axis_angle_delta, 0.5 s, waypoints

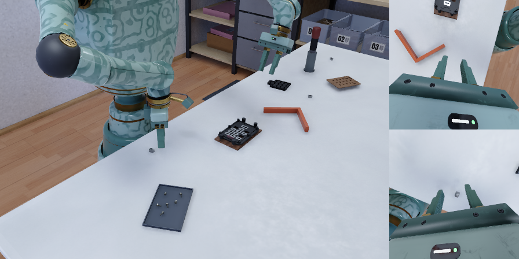R 339 -157 807, 0 0 -100, 70 -71 0, 50. L 412 302 901, 0 -42 -91, -100 1 0, 32. Base. Camera 1016 -773 1446, -55 62 -55, 75 66 0

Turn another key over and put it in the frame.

right position: -0.2 -0.4 -0.3; rotation: -0.03 0.11 -0.99 0.5; gripper: 1.9
left position: 0.0 0.0 0.0
base: 0.0 0.0 0.0
